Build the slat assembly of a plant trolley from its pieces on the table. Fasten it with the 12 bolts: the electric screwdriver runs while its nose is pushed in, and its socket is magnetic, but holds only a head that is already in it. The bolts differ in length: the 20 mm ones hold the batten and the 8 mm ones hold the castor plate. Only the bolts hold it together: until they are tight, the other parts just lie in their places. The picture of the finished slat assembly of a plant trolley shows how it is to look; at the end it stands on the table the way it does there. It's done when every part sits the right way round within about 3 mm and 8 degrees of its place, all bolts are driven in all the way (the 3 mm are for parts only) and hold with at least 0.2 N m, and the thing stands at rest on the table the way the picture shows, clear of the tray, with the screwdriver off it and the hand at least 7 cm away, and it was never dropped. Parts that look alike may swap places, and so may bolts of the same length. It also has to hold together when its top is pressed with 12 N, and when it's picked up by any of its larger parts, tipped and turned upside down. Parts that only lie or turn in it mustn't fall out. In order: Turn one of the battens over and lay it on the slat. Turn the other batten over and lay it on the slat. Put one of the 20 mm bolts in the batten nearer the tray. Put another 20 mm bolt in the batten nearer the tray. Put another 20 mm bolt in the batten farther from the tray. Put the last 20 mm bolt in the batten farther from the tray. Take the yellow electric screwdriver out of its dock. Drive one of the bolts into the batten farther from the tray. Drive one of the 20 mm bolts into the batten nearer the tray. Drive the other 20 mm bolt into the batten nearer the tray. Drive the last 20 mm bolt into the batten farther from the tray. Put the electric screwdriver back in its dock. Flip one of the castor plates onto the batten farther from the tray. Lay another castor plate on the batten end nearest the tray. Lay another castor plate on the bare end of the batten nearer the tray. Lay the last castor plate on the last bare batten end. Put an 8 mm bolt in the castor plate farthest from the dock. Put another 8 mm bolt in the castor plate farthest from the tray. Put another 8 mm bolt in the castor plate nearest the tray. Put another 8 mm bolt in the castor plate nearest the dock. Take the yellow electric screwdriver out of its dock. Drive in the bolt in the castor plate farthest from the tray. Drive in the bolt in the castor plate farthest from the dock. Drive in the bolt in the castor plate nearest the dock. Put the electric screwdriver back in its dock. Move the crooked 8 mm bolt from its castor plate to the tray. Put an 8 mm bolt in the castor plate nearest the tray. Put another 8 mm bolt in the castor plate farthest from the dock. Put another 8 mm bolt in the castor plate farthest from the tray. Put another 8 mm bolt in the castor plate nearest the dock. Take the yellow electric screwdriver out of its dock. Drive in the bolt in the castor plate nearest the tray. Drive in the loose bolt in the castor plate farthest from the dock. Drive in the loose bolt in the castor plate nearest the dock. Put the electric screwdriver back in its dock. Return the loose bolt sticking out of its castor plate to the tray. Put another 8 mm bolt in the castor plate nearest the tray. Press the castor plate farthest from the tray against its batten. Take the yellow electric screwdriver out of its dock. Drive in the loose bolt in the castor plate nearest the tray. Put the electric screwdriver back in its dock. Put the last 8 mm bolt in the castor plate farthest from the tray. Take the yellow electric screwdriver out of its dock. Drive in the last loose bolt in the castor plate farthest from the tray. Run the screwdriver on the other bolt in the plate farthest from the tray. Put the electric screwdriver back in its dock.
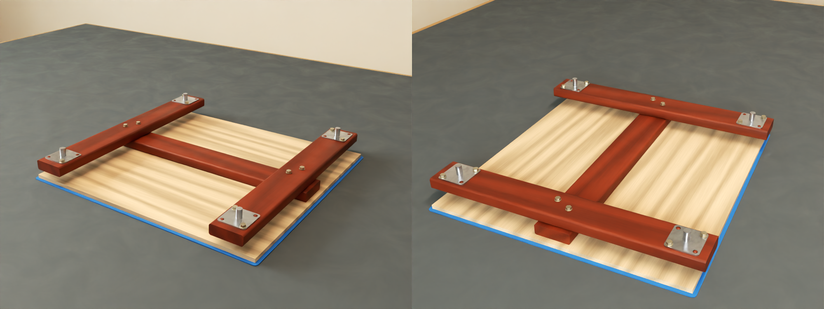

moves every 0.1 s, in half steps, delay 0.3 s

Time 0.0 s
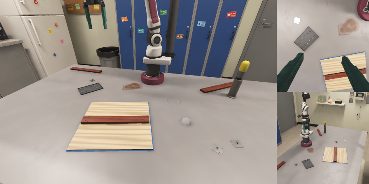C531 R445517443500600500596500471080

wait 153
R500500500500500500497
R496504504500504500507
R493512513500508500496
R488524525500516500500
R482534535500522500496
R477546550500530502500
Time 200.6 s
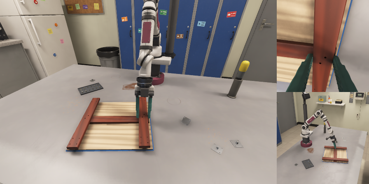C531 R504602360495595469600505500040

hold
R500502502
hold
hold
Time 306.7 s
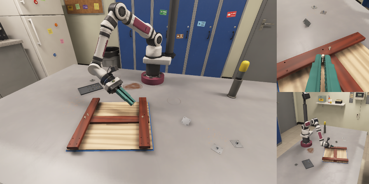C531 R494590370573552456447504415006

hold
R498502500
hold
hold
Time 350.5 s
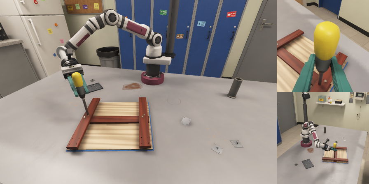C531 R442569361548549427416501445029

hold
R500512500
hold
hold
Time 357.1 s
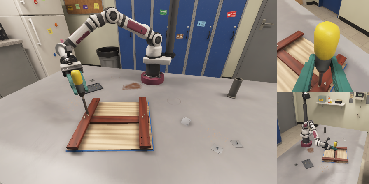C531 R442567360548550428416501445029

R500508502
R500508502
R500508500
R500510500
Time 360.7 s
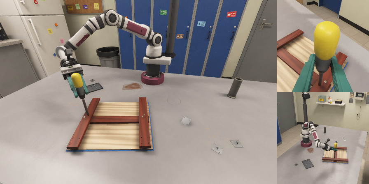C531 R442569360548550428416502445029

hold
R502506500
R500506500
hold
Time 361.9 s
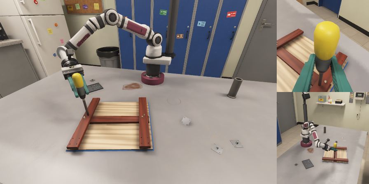C531 R442570360548550428416501445029

R500506500
hold
hold
hold
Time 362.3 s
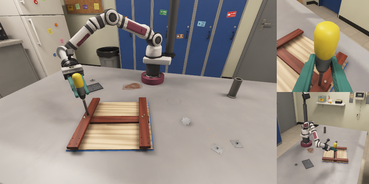C531 R442570360548550428416501445029

hold
hold
R502506498
hold
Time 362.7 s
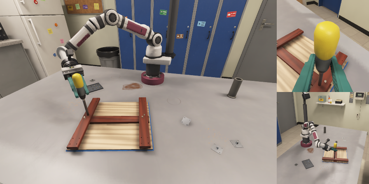C531 R442570360548550428416501445029

R500506498
hold
hold
R500506500
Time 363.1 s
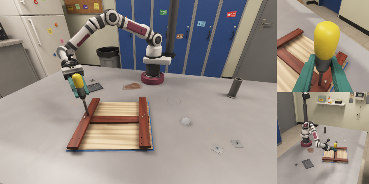C531 R442570360548551428416501445029

hold
hold
hold
hold
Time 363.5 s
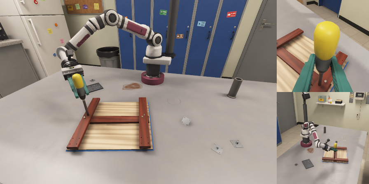C531 R442571360548550428416501445029

hold
R500506500
hold
R500508500
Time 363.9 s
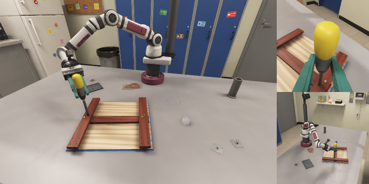C531 R442571360548550428416501445029

hold
hold
hold
R500506498
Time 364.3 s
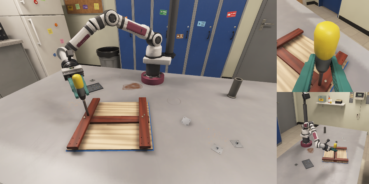C531 R442571360548550428416501445029

hold
hold
hold
hold
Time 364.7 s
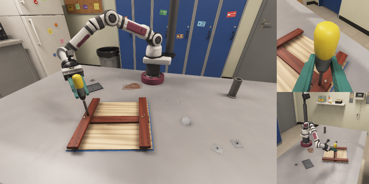C531 R442571360548550428416501445029

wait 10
R502504498
R502500498
R502490498
R500482498
R500474494
R499472490
R497476480
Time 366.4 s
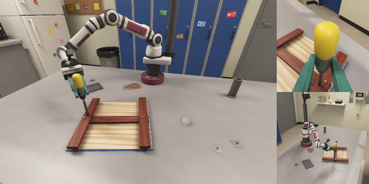C531 R442570360548551428416501445029

R494482474
R495492478
R497498486
R499498492
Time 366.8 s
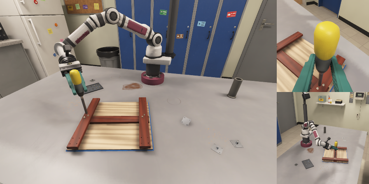C531 R442565358548551428416501445029

hold
hold
hold
hold
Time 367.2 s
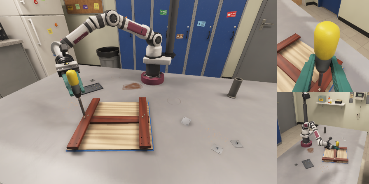C531 R441564354548550428416501445029

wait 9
R496502502
R494506504
R496508504
R496510504
R494510504
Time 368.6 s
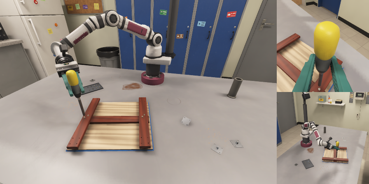C531 R441565355548550428416501445029

R496510504
R498510502
R498508502
R500506502
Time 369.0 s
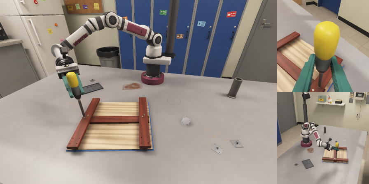C531 R440567355548550428416501445029

R500508500
R502510500
R502510500
hold
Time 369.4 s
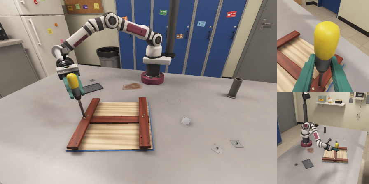C531 R440568356548550428416501445029

R502508498
R502510498
hold
R502510500
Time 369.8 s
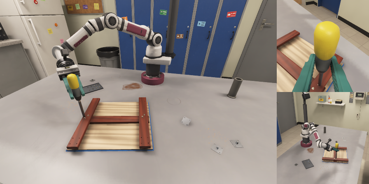C531 R440569356547550428416501445029

hold
hold
hold
hold
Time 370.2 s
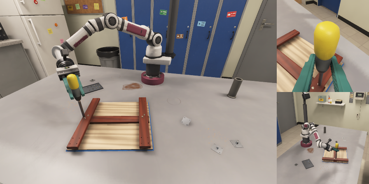C531 R439569356547551428416501445029

R502512496
hold
R502500502500500500500
hold
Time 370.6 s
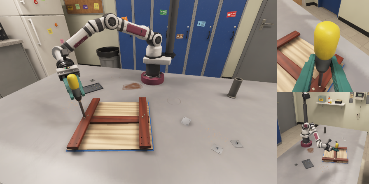C531 R439569356548550428416501445029

hold
hold
hold
hold
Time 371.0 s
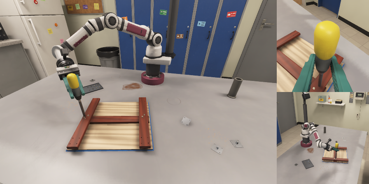C531 R440568356548550428416501445029

hold
R502506500500500502500
R504508500
R502508498
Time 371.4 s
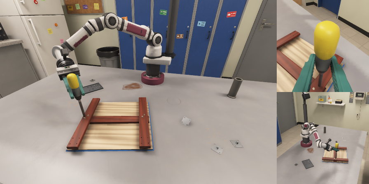C531 R440568356548550428416501445029

R498510498
R498512500
R500512500
R500510498
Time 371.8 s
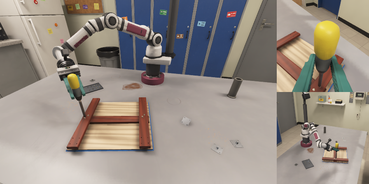C531 R440569356548549427416501445029

R500510496
hold
hold
R504510500
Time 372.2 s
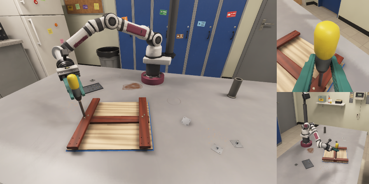C531 R440569356548550428416502445029

R506512504
hold
hold
hold
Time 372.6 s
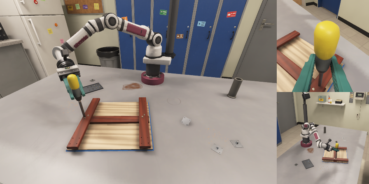C531 R440569356548550427416501445029

R500508500
hold
R500510498
hold
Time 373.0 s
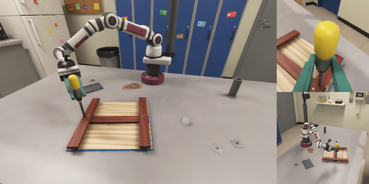C531 R440570356548550427416500445029

hold
R500508500
hold
hold
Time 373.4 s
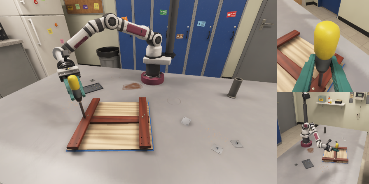C531 R440570356548550428416501445029

hold
hold
hold
hold
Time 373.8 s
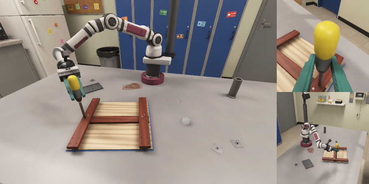C531 R440570356548550428416501445029

hold
hold
hold
hold
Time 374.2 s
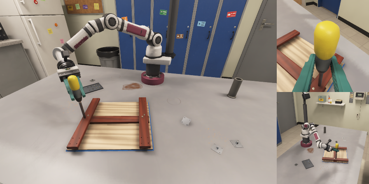C531 R440570356548550428416501445029

hold
R502508500
hold
R500508500
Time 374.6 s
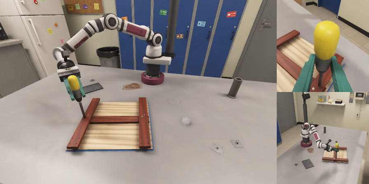C531 R440570356548550428416501445029

hold
R500508500
hold
R502508500
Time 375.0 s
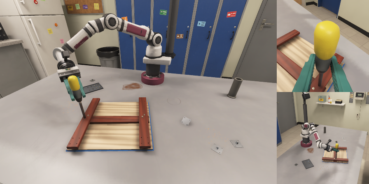C531 R440570356548550428416501445029

R500508500
R500508502
hold
R500508500
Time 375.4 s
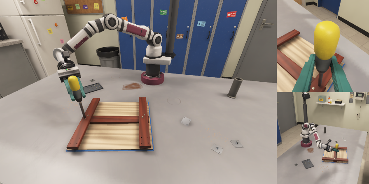C531 R440571356548550428416501445029

hold
hold
R500508500
hold
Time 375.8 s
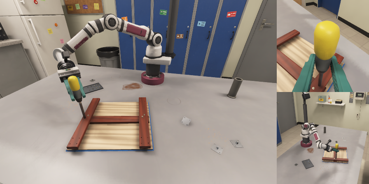C531 R440571356548549427416501445029

R502508500
hold
R502508500
hold
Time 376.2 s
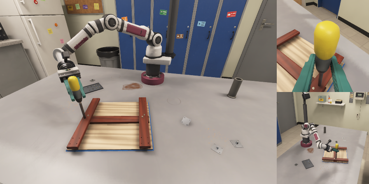C531 R440571356548549427416501445029

hold
hold
hold
hold
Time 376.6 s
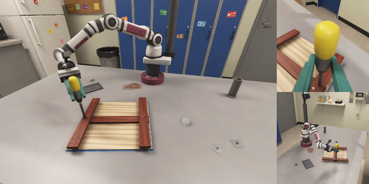C531 R440571356548550427416501445029

hold
hold
R500508500
hold
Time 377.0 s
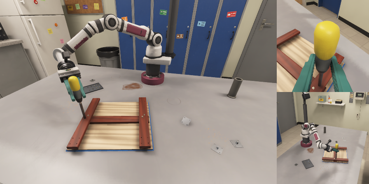C531 R440571356548550428417500444029

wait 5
R502506500
R502502500
R502496500
R504490500
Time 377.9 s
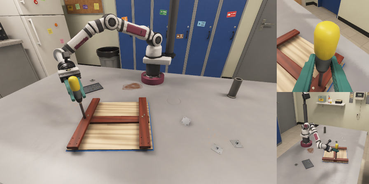C531 R440571356548550427416500445029

R512484499502496500500
R526472498502492498500
R546468499500488498500
R562470498500482500500
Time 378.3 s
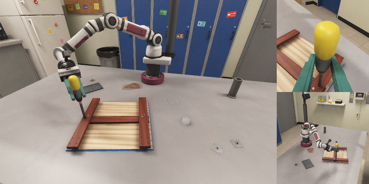C531 R441569356548551428417500445029

R582474498500476498500
R596480501500470498500
R604486503500468498500
R607490505500466498500
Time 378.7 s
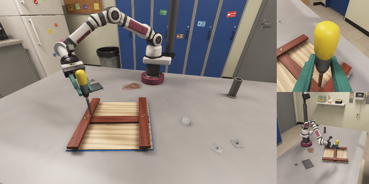C531 R454563355556550434424501435029

R609492507500466498500
R609488509500466498500
R609492509500466498500
R605498509500468498500
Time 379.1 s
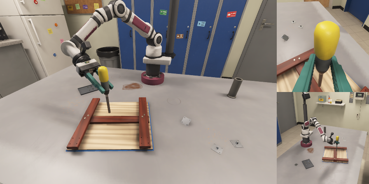C531 R473561356568550447438501421029

R595504508498470498500
R580508504500474498500
R562512504500480498500
R546514503500486498500
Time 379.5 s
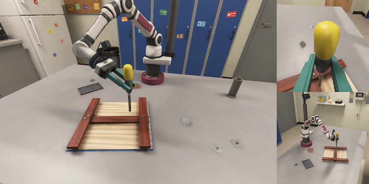C531 R498561357580550466460500408029

R526512500
R510508499
R502504500500498500500
hold
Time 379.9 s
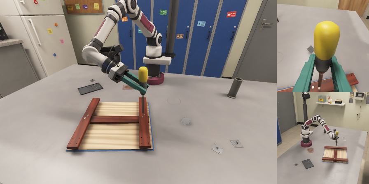C531 R508563358583549474470501404029

hold
hold
hold
hold
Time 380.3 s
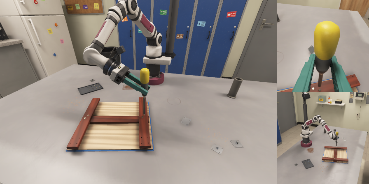C531 R508564358584549475471501404029

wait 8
R498502502
R496506502
R494508502
R494510502
R494510502
R494508500
R496508500
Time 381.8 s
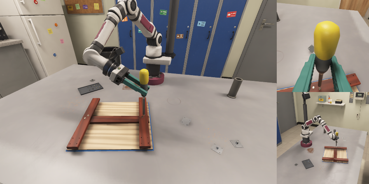C531 R508566358584549475471501404029

R500508498
R500506498
R500508500
R500510502
